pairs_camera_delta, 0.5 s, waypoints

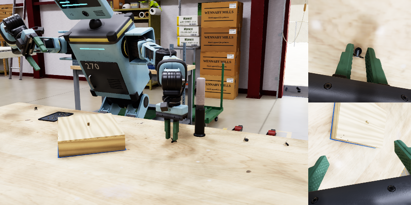R -482 -185 1309, 62 76 -20, 49 -56 -67, 110. L 65 126 1153, 1 97 22, -83 -12 55, 21. Base. Camera 1168, -1 -97 -22

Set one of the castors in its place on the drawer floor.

L: position x=+0 y=+15 z=+3
